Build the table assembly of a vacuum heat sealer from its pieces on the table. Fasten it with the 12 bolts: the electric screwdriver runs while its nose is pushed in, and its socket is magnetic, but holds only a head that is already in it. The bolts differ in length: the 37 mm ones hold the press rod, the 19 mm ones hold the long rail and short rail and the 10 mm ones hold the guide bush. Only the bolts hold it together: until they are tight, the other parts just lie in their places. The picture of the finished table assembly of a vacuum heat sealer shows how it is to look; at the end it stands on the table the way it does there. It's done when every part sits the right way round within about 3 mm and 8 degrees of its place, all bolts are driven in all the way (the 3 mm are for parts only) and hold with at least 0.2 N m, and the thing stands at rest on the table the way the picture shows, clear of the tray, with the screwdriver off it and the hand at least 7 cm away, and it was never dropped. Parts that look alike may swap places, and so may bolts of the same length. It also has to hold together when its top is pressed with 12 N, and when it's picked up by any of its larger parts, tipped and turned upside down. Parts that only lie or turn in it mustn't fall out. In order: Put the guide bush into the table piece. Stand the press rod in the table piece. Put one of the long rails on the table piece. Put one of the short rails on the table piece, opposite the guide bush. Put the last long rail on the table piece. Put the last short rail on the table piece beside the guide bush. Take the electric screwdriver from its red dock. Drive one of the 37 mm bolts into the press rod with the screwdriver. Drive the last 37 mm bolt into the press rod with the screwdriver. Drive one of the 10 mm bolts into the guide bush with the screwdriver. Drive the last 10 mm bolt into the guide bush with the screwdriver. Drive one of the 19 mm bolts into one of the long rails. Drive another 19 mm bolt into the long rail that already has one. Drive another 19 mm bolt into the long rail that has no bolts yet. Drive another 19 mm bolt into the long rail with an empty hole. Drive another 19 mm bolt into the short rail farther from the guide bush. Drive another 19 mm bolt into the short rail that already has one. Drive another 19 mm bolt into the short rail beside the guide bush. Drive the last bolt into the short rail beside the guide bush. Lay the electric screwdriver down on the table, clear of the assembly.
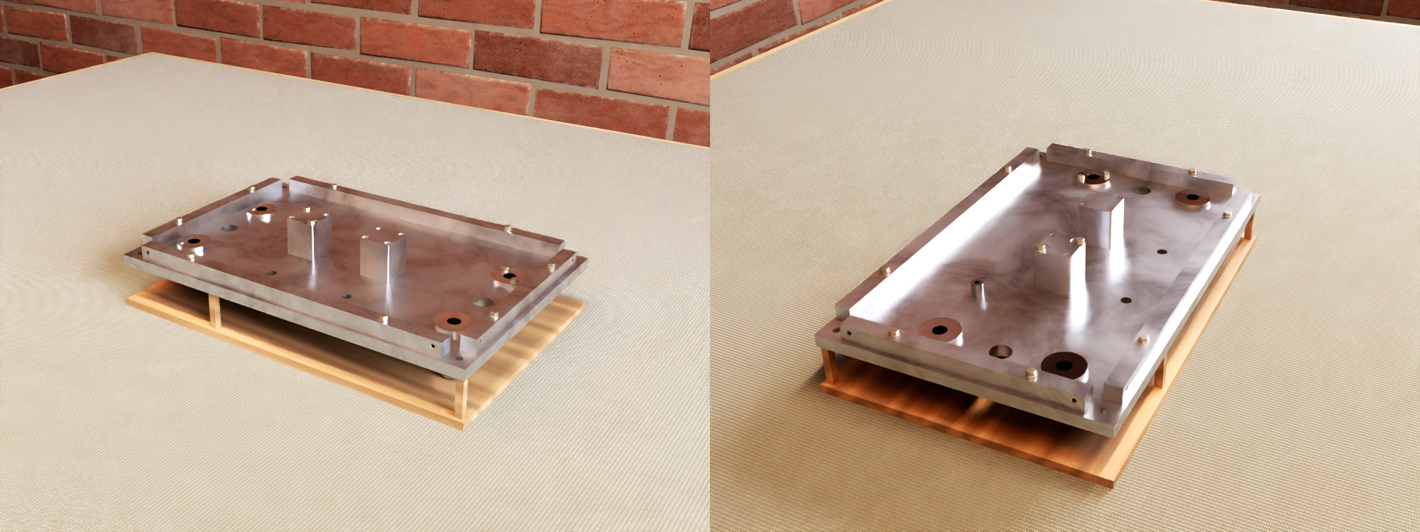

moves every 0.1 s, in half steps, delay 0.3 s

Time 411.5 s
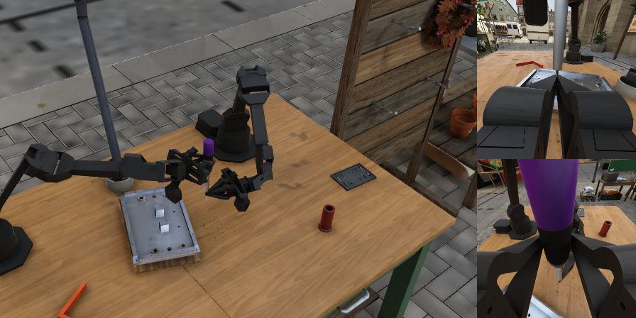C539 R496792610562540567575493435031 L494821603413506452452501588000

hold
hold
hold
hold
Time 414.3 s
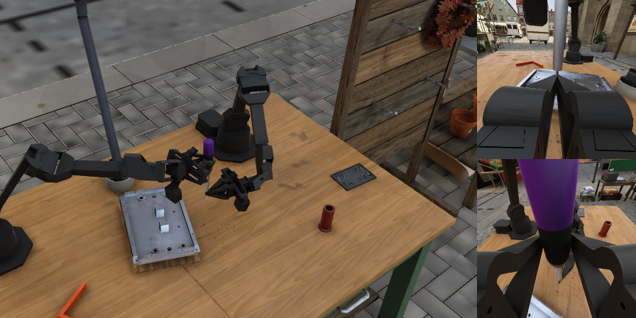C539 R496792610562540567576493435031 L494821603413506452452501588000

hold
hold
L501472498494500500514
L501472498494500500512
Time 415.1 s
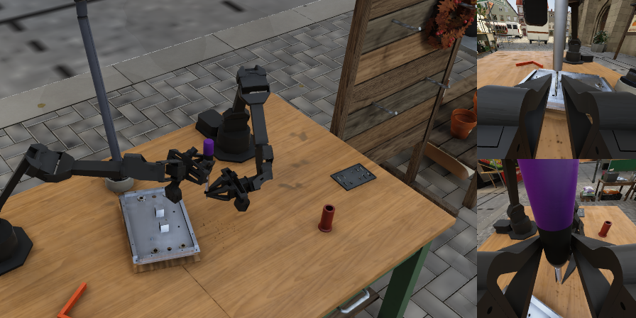C539 R496792610562540567576493435031 L494821603413506452452501588012

R497460503
R481456493503500490500 L517472507490498497500
R458450480 L540472519488498492500
R431444464503502488500 L566474533484494483500
R409426446504506486500 L584480542480490476500
R399430437 L585486544475488468500
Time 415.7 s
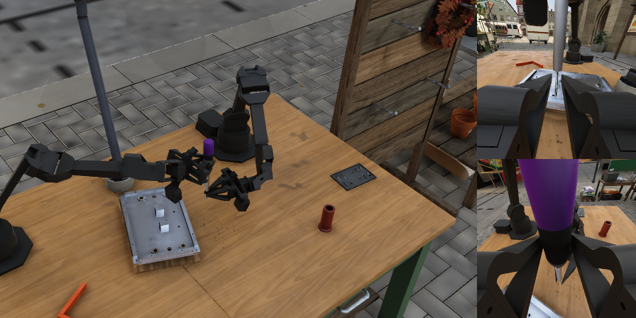C539 R496793610562540568576493435031 L494821603413506452452501588012

R395448436505508489500 L580492543475488464500
R394464440505508491500 L574494541474490460500
R395476444504508493500 L572496538473490455500
R405482453 L574498539473490453500
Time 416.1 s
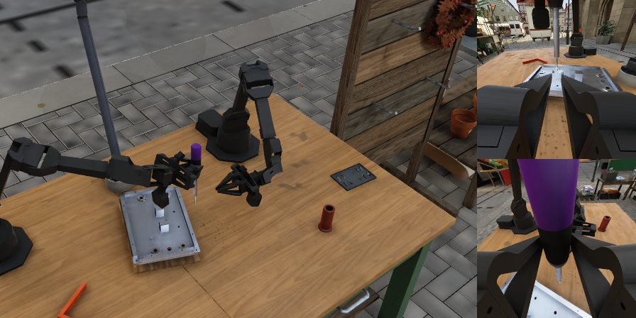C539 R485794605562541567576492435031 L505821608415512448449512585012

R420486459504506493500 L576502541476490452500
R440490471 L577502544478490452500
R457490482 L577502544478490451500
R475494491504502493500 L577502544480492451500
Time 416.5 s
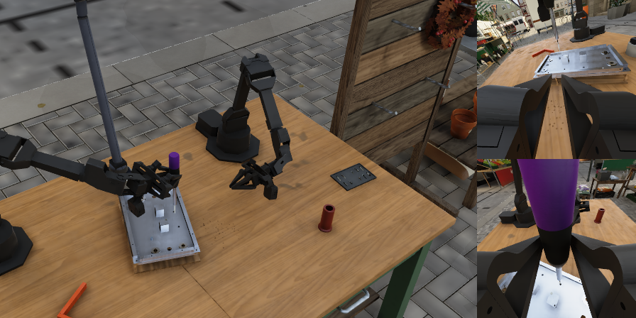C539 R470796596564541565574493433031 L516823615422523442450533580012

R488496497504502495500 L577502544483492450500
R497490497 L581502545485492448500
L583502546487494449500
L584502548488494447500
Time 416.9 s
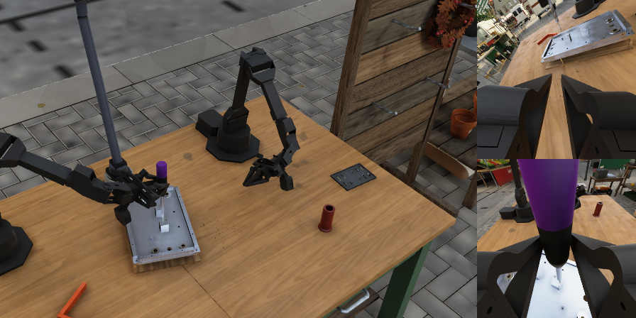C539 R463802592564541565573494432031 L528825621432535436458553574012

R503478497 L582502549490496447500
L581500551494496446500
L581500551496496447500
L584498550498498446500
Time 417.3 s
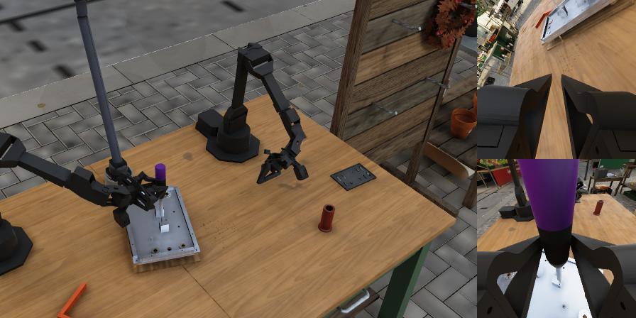C539 R462803592564541565573494431031 L540828628445548431471567569012

L586496550501498444500
L592494550503500445500
L599492548505502443500
L605492549509504444500
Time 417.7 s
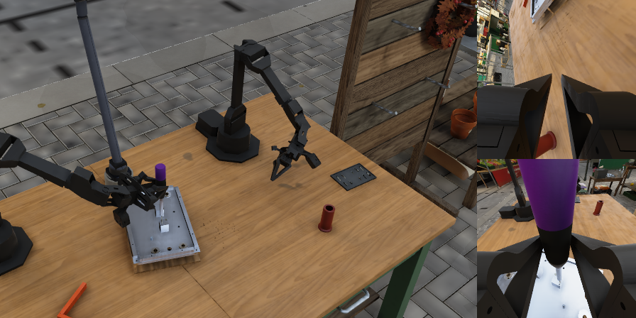C539 R462803592565540565573494431031 L552830636461559430490573567012

L607494550513504445500
L607498550516506448500
L607500550520508450500
L610504553523512452500
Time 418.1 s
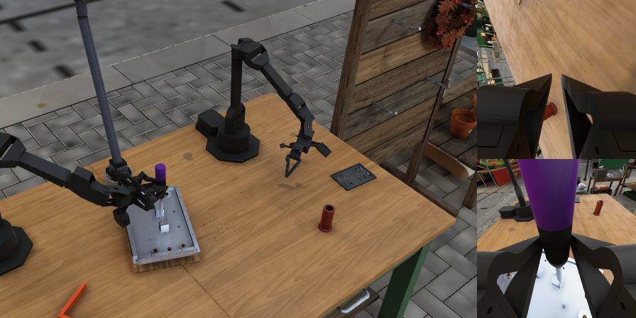C539 R462803592565540565573494431031 L567832646480572434513569571012

L611508555526514457500
L613508558528518460500
L615504558529520462500
L613504558532524465500
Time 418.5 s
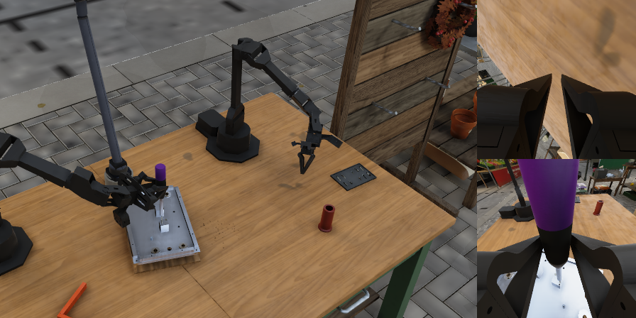C539 R462803592565540565573494431031 L580834653494581442529557577012

L611506557533526470500
L607506556534528474500
L606504554535530478500
L606504554536532483500
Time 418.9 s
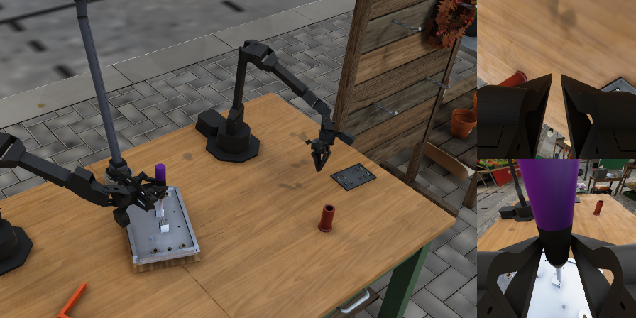C539 R462803592565540565573494431031 L598837663505591458549534580012

L603504555535534487500
L601508555534534491500
L597512556531532494500
L586520550528530497500
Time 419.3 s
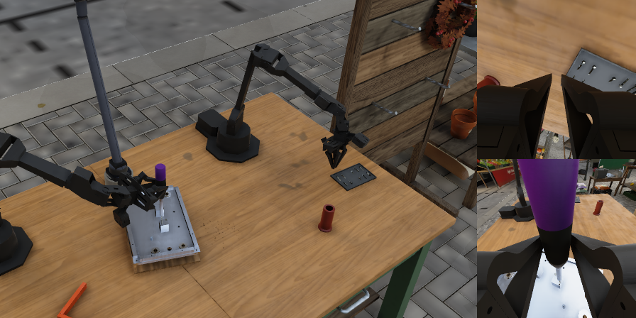C539 R462803592565540565573494431031 L611840671508596473562516576012

L575524543523526498500
L559526533517520498500
L546522521511514497500
L530518510
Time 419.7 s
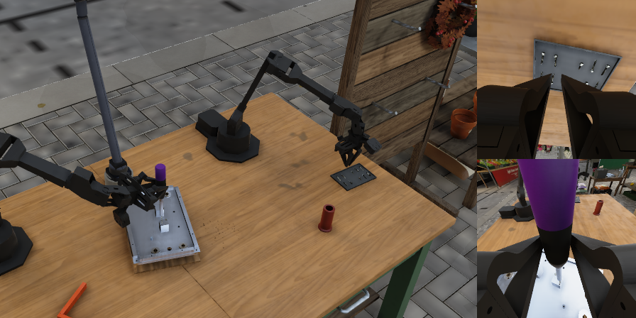C539 R462803592565540565573494431031 L624844679506599489576502565012

L519512505503504497500
L512504503501502498500
hold
L512490501
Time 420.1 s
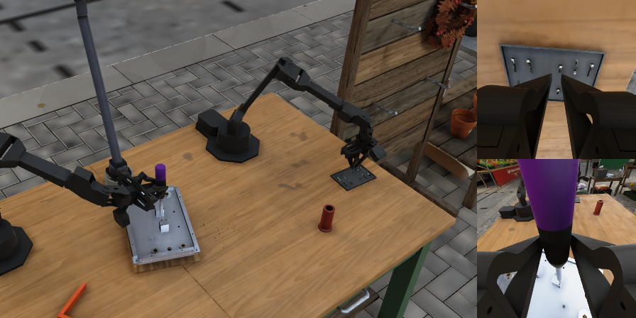C539 R462803592565541565573494431031 L630851683504600497582499558012

hold
hold
hold
hold
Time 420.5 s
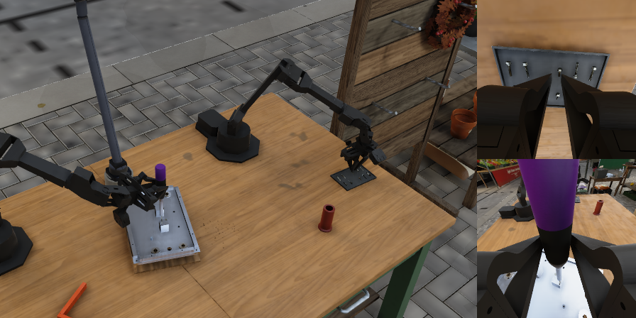C539 R462803592565541565573494431031 L630853683503600498582499557012

hold
hold
hold
hold
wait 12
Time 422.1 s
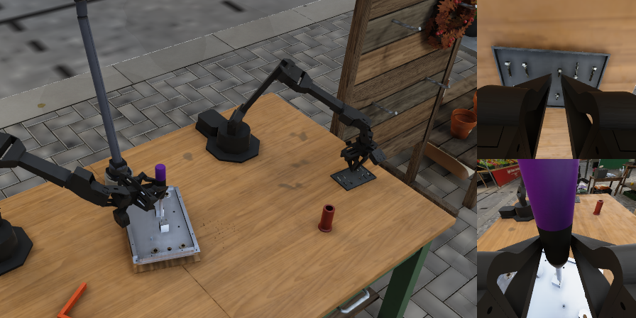C539 R462803592565541565572494431031 L630853683502600498582499557012

hold
hold
hold
hold
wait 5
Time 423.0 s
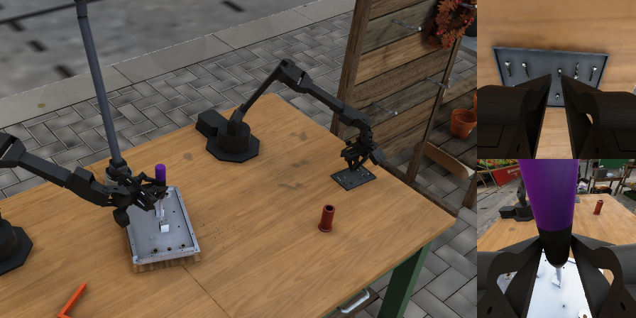C539 R462803592565541565572494431031 L630853683502600498582499557012

hold
hold
hold
hold
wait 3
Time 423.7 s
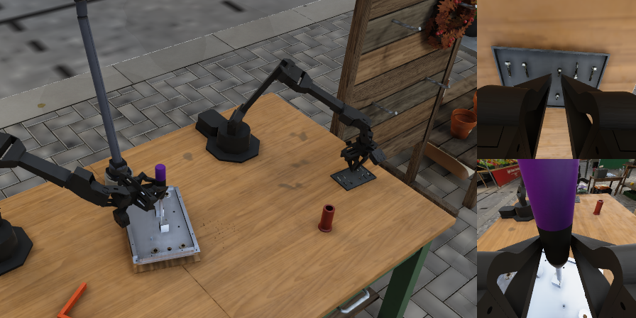C539 R462803592564541565572494431031 L630853683502600498582499557012

hold
hold
hold
hold
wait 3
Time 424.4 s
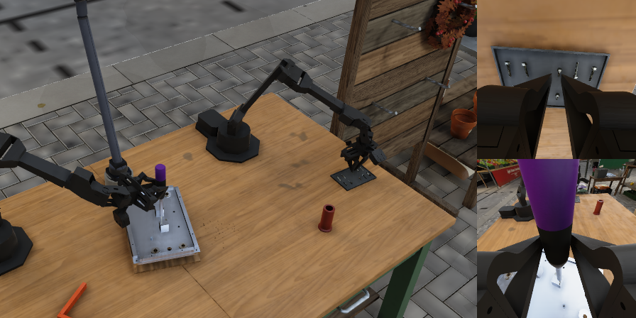C539 R462803592564541565572494431031 L630853683502600498582499557012

hold
hold
hold
hold
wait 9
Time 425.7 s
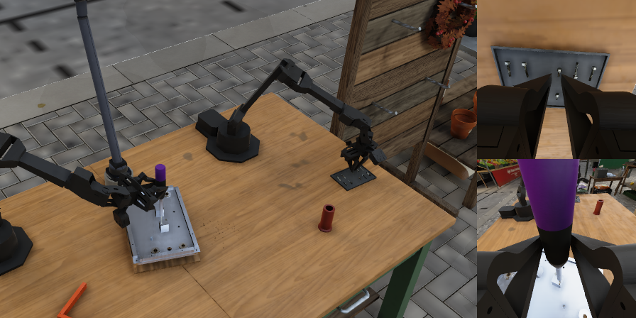C539 R462804592564541565572494431031 L630853683502600498582499557012

R502478499 L516488500498504493500
R501482498 L521492499498508491500
R501486498 L516500500
R501488498 L509506505499504496500
R502488499 L505506505
R502488499 L502508507
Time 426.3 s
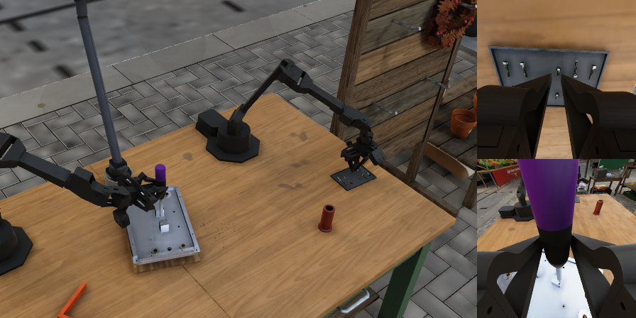C539 R462804592565540565572494431031 L631854683503600498583498555012

R502490499503500497500 L505504505
R501490498
R500490500 L505500505
R499490502501500498500 L503498505
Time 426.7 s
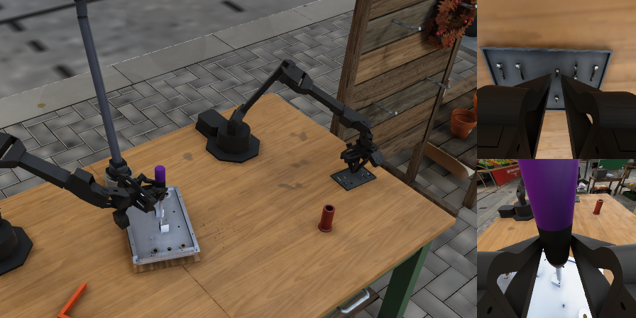C539 R462805592565540565572494431031 L631856683504600498584498554012

L503498505
R499490502501500498500
L503496505500500500488
hold
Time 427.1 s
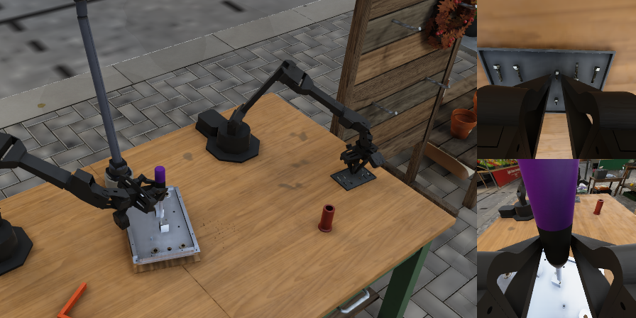C539 R462805592565540565573494432031 L631857683504600498584498554012

L507496506501500498500
hold
hold
hold
hold
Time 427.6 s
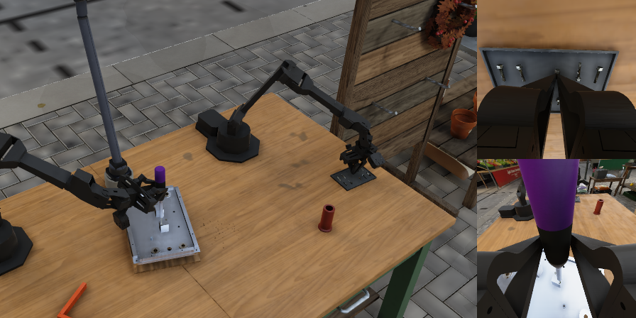C539 R462805592565540565573494432031 L631857683503600497584499554002

L508496508
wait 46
R498482501501500496500
R496472501500500494500
R496468501500500492500
R494468500
hold
hold
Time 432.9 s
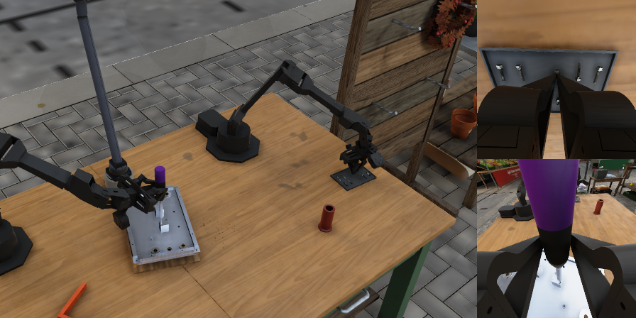C539 R462805592565540565573494431031 L631857683503600497584499554002

R496476501502500494500
R498484501501500496500
R498486501
R498488501
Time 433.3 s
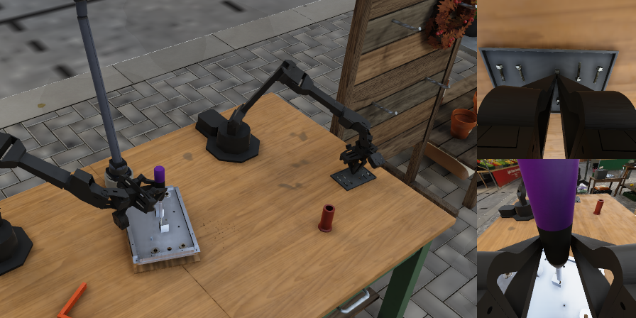C539 R461805592565540565573494432031 L631857683503600497584499554002

hold
R498488501501500498500
hold
hold
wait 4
